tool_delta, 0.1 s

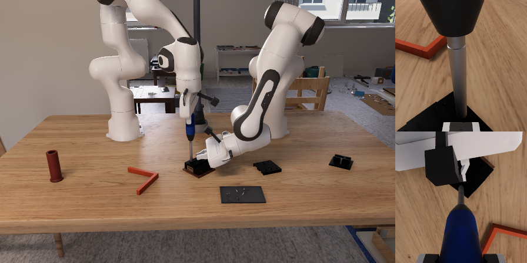R -30 413 1130, 2 100 3, -14 3 -99, 35. L 5 575 1137, -95 32 -3, -3 1 100, 0. Camera 631, 0 38 92, 100 0 0

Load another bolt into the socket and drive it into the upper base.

R499499505500500500465 L497500501500499500500
